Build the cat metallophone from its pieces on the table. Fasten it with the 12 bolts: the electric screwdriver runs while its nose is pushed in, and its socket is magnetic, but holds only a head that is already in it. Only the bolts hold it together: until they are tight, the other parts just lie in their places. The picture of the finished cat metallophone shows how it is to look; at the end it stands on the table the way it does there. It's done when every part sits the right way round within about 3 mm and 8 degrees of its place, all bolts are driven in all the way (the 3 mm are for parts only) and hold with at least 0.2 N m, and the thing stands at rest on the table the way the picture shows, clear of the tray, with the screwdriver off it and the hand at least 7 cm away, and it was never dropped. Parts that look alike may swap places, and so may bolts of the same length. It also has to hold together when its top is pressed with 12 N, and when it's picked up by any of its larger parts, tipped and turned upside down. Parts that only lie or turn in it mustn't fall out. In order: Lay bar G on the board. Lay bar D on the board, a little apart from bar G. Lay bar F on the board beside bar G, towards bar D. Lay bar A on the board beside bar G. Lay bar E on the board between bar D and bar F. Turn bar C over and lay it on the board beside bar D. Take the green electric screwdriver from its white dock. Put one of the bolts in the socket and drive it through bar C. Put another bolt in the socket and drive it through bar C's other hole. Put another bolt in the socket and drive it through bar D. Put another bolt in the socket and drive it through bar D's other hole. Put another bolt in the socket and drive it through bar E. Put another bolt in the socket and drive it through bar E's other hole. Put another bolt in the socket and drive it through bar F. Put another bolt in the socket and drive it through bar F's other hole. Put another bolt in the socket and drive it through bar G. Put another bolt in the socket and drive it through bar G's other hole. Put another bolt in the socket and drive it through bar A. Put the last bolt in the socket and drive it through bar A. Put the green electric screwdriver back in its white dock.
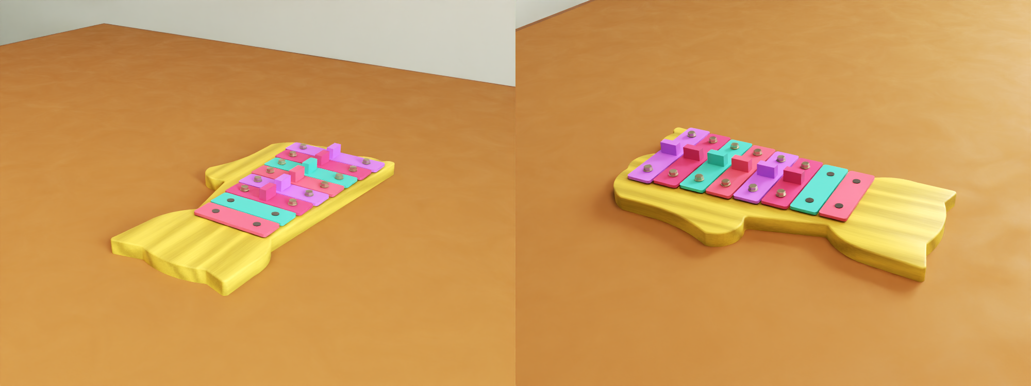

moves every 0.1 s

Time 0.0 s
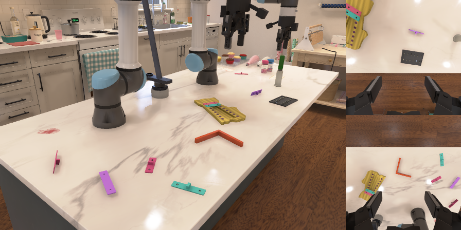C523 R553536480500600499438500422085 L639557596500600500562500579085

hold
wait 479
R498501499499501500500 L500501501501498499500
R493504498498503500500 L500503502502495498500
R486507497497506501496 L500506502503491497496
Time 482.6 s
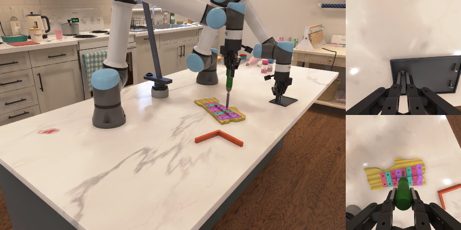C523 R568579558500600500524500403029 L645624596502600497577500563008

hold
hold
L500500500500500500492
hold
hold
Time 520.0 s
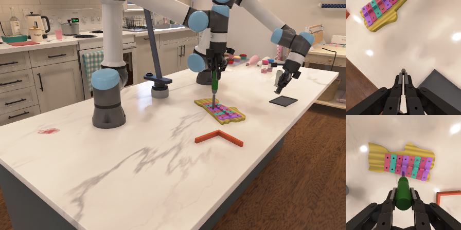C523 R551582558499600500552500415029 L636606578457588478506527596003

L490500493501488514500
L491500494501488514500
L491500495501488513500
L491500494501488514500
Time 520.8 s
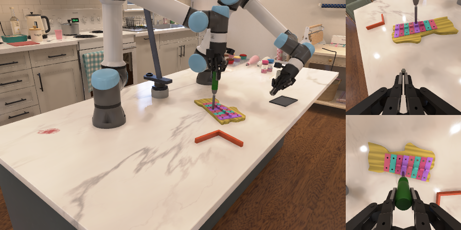C523 R551582558499600500552500415029 L628606573437568462464518591003

L491500494501488513500
L491499494501488514500
L491500494501488514500
L491500494501488513500
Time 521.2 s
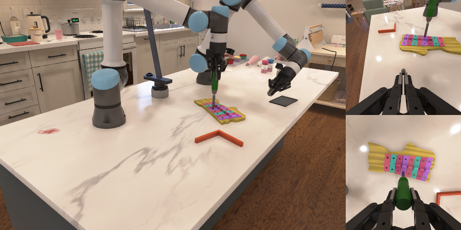C523 R551582558500600500553500415029 L623606570433554449443505582003

L491500494501489512500
L492500495500490510500
L494500495500492509500
L497500497500495506500
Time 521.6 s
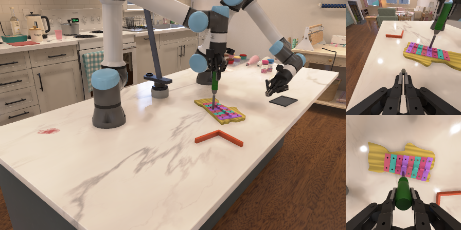C523 R551582558499600500552500415029 L620606568433544441432495573003

L499500499
hold
hold
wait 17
R499500500
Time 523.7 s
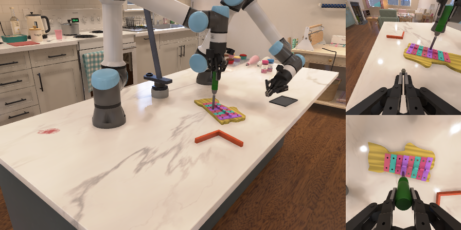C523 R551582558499600500552500415029 L620606568433544440432495573003

R499497500
R500495500
R500491500
R500483500
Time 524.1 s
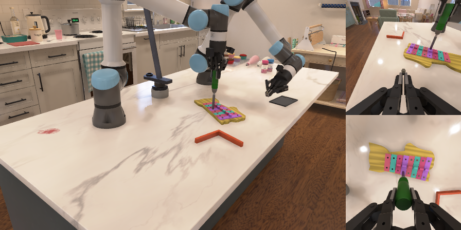C523 R551581558500600500552500415029 L620606568433544440432495573003

R501476500
R505468501500501500500
R512461502500503500500
R524464503500507500500
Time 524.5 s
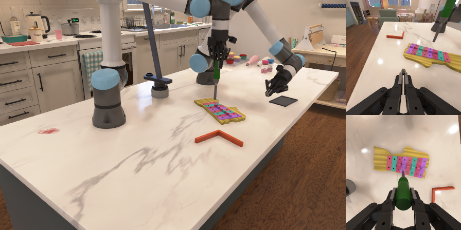C523 R553569559500600500551500414029 L620606568433544440432495573003

R535472504500511501500
R544481506500513501500
R549488507500513500500
R550491506500514499500
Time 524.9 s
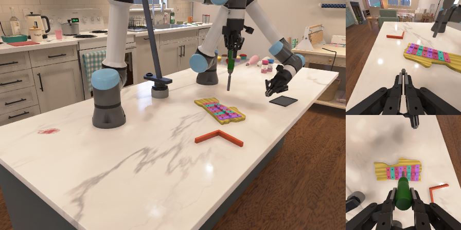C523 R572558561499600499534500406029 L620606568433544440432495573003

R550490505500514499500
R550490504501514499500
R551490502501514499500
R552490502500515500500
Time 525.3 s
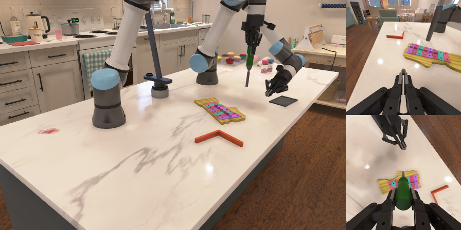C523 R594553563500600500513500401029 L620606568433544440432495573003

R551490504500514500500
R548496505500513499500
R544502505500512499500
R529513503500508500500
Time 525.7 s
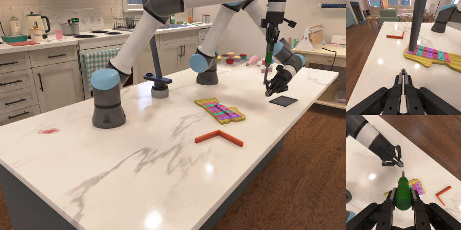C523 R613551565500600500494500400029 L620606568433544440432495573003

R512520502
R503517501500501499500
R500510500 L500500500
R499504499
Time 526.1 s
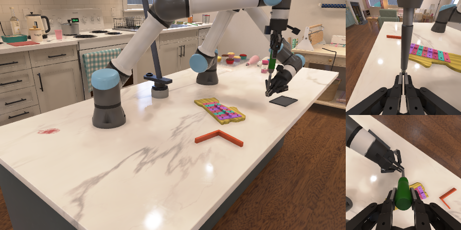C523 R618558566500600500489500401029 L620606568433544440432495573003

hold
L500499500
hold
hold
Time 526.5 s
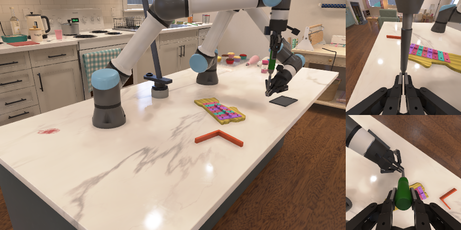C523 R618559566500600500489500401029 L620606568433544440432495573003

hold
hold
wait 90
R499501499
R499503499500499500500
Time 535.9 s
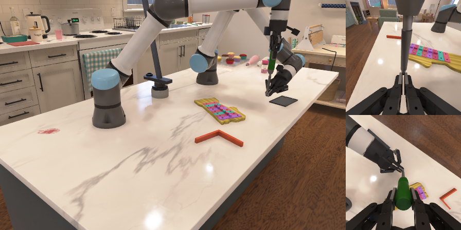C523 R618559565500600500489500401029 L620606568433544440432495573003

R499503499
R500503500
R500502501
hold
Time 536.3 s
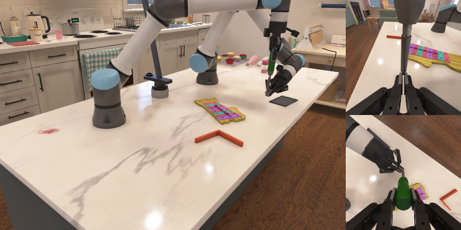C523 R618561565500600499490499401029 L620606568433544440432495573003

R499500501
R500501500
R500501500
L500500500
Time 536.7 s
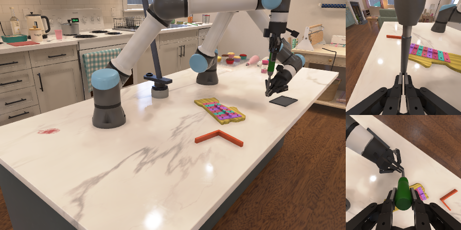C523 R617561565500600499490499401029 L620606568433544440432495573003

hold
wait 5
L500500500500500500514
L500500500500500500506
hold
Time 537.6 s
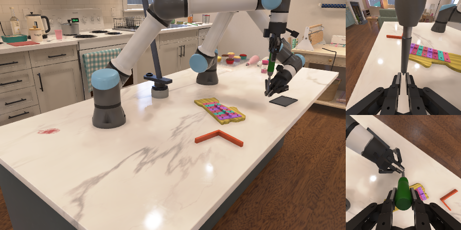C523 R617561565500600500490500401029 L620606568433544440432495573011

hold
hold
hold
L502499502
L507496506
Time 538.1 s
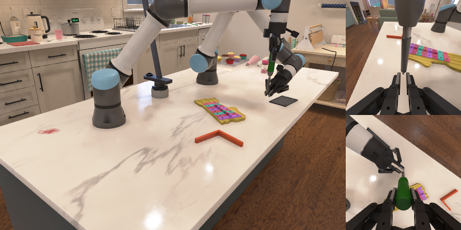C523 R617561565500600500490500401029 L621606568433544440432495573012

R500496500 L512493511502498500500
R500490499 L516493516506495499500
R494488499 L518495517510492498500
R482490500 L516498515512489497500
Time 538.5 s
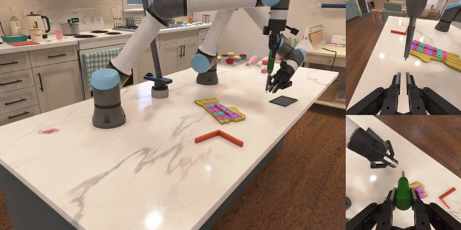C523 R615558565500600500490500401029 L628603575439551439425489565012

R469495500 L513501514513488497500
R459502499 L512503513514488497500
R454508499 L512503512514488496500
R452508500 L512503512514488496500
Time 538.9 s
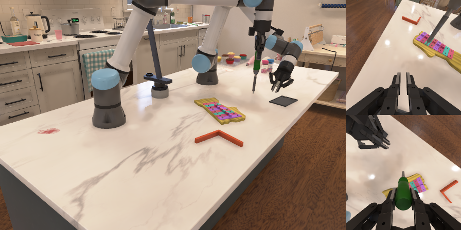C523 R600559565500600500490500401029 L633604580451564441415481550012

R452507500 L512503513514488496500
R452508500 L512503513515488496500
R452508500 L512503513515488497500
R453508501 L511503513514488497500
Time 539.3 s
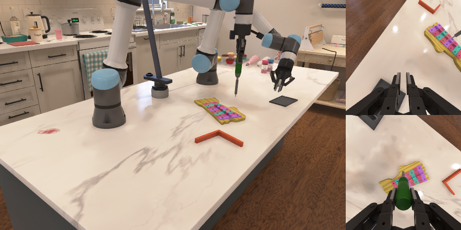C523 R579563565500600500490500401029 L638605586464578448407477529012

R460512501 L511503513514488496500
R472522499 L512502513514488496500
R484527498 L512502514514488496500
R494523499 L511502514515488496500
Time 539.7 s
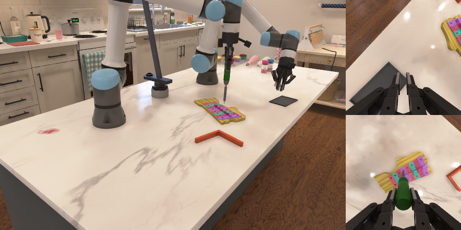C523 R565574564500600500490500401029 L644607593478590462403478504012

R499514500 L511502513515488497500
R501508500 L512503512514488497500
R500505499 L511503512514488497500
L511503512514488496500
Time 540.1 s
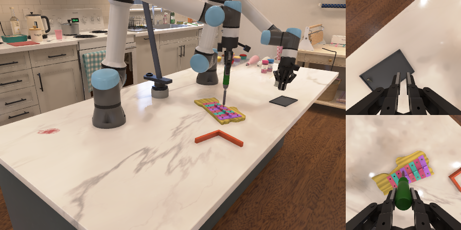C523 R565577564500600500490500401029 L648607598486596476403482484012

L512502513514489496500
L511502514514489497500
L511502513515488497503
L511503513515488497500
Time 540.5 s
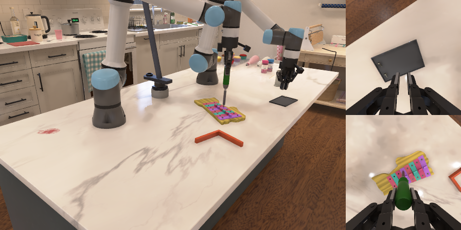C523 R565577564500600500490500401029 L654609605494600498408494462015

L511503513514488497495
L511503514514488496500
L511504514514489496500
L511509515514489497500
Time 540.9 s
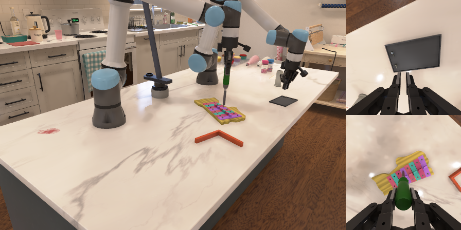C523 R565577564500600500490500401029 L658610610497599515415506448011

L509516515512490498500
L506523514508493498500
L503524511505497499500
L501518507
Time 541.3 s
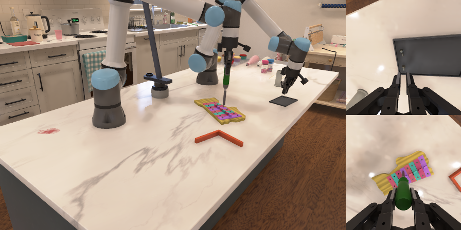C523 R565577564500600500490500401029 L661620617497596528421515440011

L499511504
hold
hold
hold
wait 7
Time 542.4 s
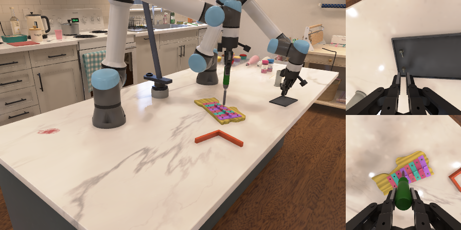C523 R565577564500600500490500401029 L661621617497596528421515440011

hold
hold
hold
hold
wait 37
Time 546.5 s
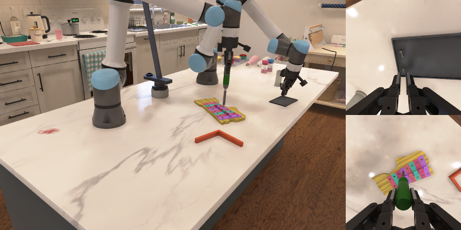C523 R565577564500600500490500401029 L661621617497596528421515440011

hold
L500501500
R501500501 L500502500
L499503501
L499504501
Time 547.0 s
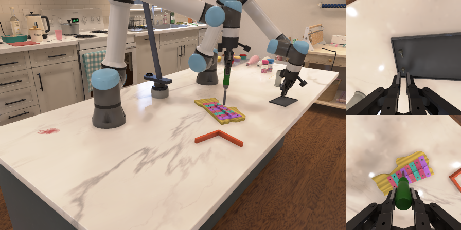C523 R566578564500600500490500401029 L661622617497596528421515440011

R500500499 L500505501
L500505501
R500500500 L500504501
hold
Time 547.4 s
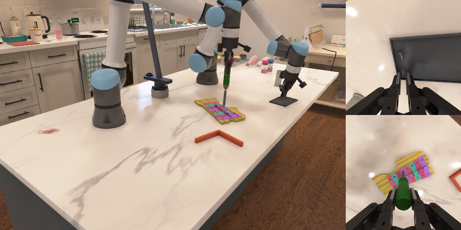C523 R566578564500600500490500401029 L661624618497596528421515440011

R500500500
R500501500
L500501501500500500495
R500501500 L500501501500500500495
L500501501500500500495
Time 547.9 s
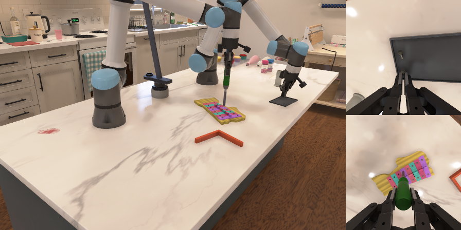C523 R566578564500600500490500401029 L661624618497596528421515440003

R500501500
R500501500
hold
hold
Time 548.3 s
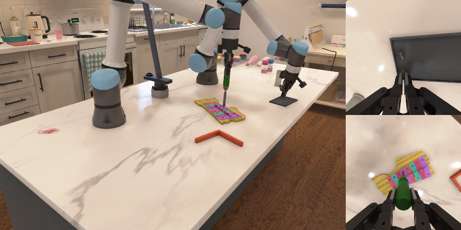C523 R566579564500600500490500401029 L661624618497596528421515440003

hold
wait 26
R499501500 L500495500
R499502500 L500488500
R500503500 L499477499499500499500
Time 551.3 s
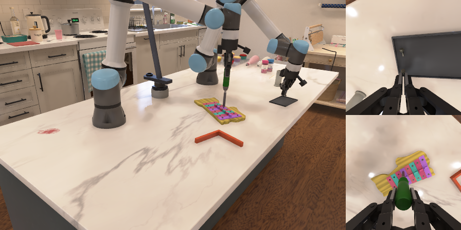C523 R565580564500600500490500401029 L661620618497596528421515440003

R500503501 L498468497498501499500
R500503501 L493467491494503499500
R500504500 L487473485489506498500
R500505500 L484482481485508497500
